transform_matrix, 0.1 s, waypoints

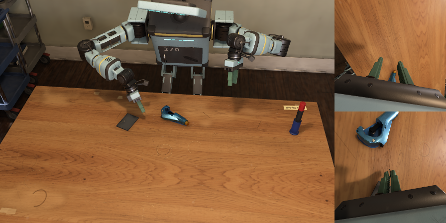R 513 -167 845, 25 41 -88, 87 32 39, 6. L 467 300 1032, 35 1 -94, 81 -50 30, 40. Base. Camera 1875 181 2157, -72 -11 -69, -12 99 -3
right matrix: -0.436 0.865 0.246 0.513 0.856 0.315 0.410 -0.167 0.277 0.389 -0.879 0.845; gripper: 0.006
left matrix: 0.465 0.813 0.350 0.467 0.866 -0.499 0.010 0.300 0.183 0.299 -0.937 1.032; gripper: 0.040
base: 0.000 0.000 0.000

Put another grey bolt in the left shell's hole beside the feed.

right matrix: -0.609 0.681 0.406 0.503 0.782 0.601 0.164 -0.112 -0.132 0.417 -0.899 0.861; gripper: 0.000
left matrix: 0.465 0.815 0.346 0.467 0.867 -0.499 0.011 0.301 0.181 0.295 -0.938 1.032
